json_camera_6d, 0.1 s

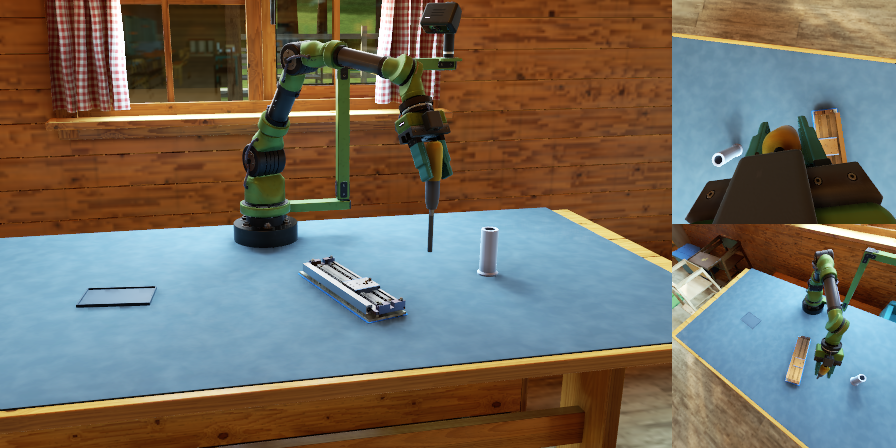R 199 -102 1434, 26 95 -17, -85 14 -50, 39. Camera 570, 0 -96 -28
{"arm": {"position": [0.199, -0.102, 1.434], "rotation": [0.454, -0.274, -0.848, -0.854, 0.140, -0.502], "gripper": 0.039}}

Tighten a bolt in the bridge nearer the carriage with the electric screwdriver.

{"arm": {"position": [0.168, -0.076, 1.403], "rotation": [0.447, -0.272, -0.852, -0.858, 0.138, -0.495], "gripper": 0.029}}
